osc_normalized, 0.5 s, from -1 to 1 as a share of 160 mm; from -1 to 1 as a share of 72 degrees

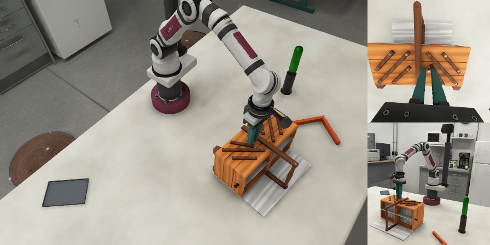R 442 -89 174, -1 -1 -100, -19 -98 1, 12. Camera 645 -603 921, -44 45 -78, 77 64 -6

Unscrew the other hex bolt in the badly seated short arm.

[0.000, 0.000, 0.000, 0.000, -0.001, 0.003, 0.88]
